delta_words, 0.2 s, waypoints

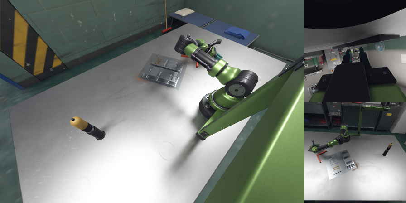R 530 500 693, 88 43 -21, 23 0 97, 26. Camera 531, 0 85 52, 100 0 0

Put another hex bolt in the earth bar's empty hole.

R down 2 near 1 tipnear 1 tipright 2
